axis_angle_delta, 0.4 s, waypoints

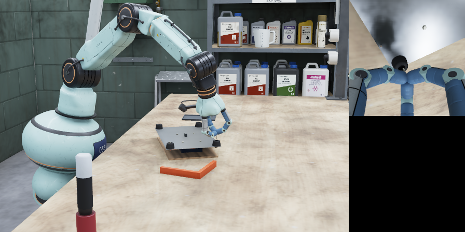R 527 -266 838, 16 30 -94, 47 82 34, 0, tips 0 -8 132, 7 4 132, -7 4 132. Base. Camera 685 -1849 1244, -18 96 -21, 98 18 -1

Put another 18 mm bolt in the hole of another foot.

position: 0.1 -0.1 -0.4; thumb: 0.0 0.1 -0.1; index: -0.2 0.0 -0.1; middle: 0.1 0.0 0.0
base: 0.0 0.0 0.0
